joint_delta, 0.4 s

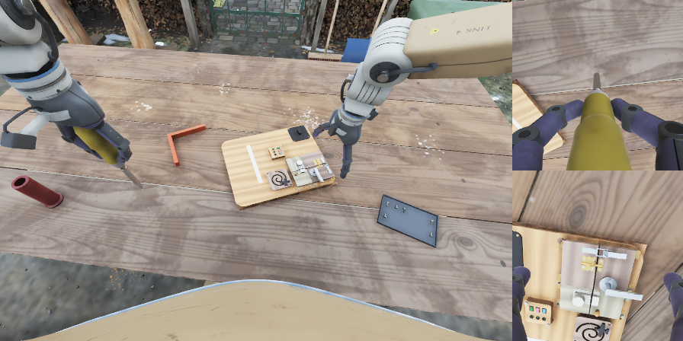R joints 104 17 -126 83 -56 12 -45, 468 -208 90, 8 3 -100, -92 -38 -8, 126, tips 0 -75 146, 0 74 147. L joints 135 37 -120 122 -73 28 69, 338 274 254, 0 3 -100, 19 98 3, 22, tips 0 19 145, 0 -19 146. Torso joints 483. Base. Head 0 57. Camera 94 1 579, 54 0 -84, 0 -100 0

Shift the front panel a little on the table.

R465494490480521482487500i500500500 L501500500500500501499485t500469484i500544473 B500500500
